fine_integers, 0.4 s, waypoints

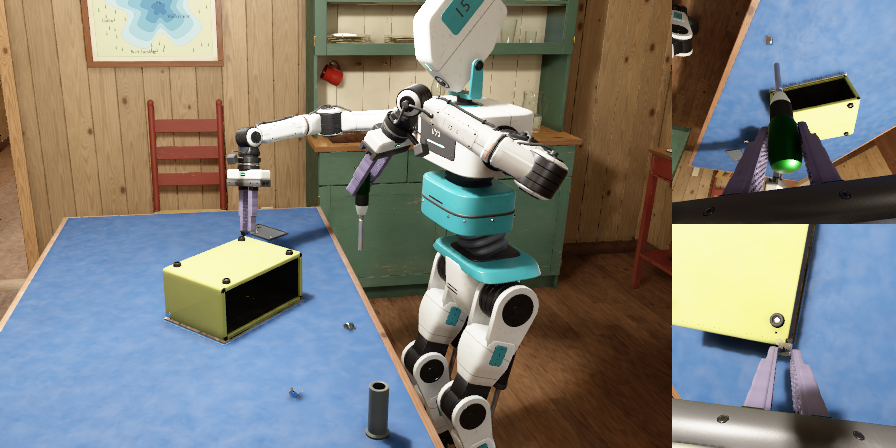R 626 -218 169, 10 25 -96, 60 -79 -14, 18. L 446 201 391, 28 -48 -83, 87 50 0, 38. Base. Camera 1007 1636 829, -31 -89 -33, -94 33 1
62635,-21753,16851,-27782,-9106,-2531,1791,44580,20079,39051,13074,22560,-3923,3769,0,0,0

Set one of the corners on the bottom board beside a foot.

62711,-21241,16385,-27798,-8915,-2656,1203,44552,20084,39144,13073,22554,-3923,49,7,-15,-4
